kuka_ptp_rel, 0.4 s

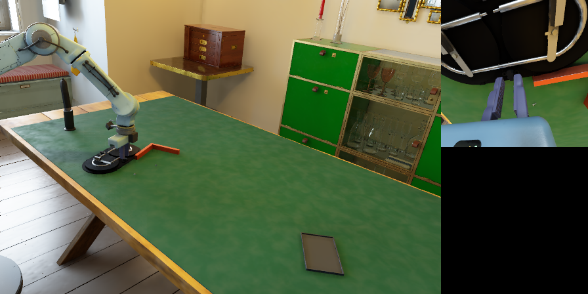R joints 25 56 -11 83 1 52 14, 571 -306 36, -1 3 -100, 94 34 0, 17. Torso joints 492. Base. Camera -98 -1344 640, 69 59 -42, 67 -73 8

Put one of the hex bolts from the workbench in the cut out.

PTP_REL {A1 -0.31, A2 -2.25, A3 -0.52, A4 -0.10, A5 -1.22, A6 2.83, A7 -0.51}
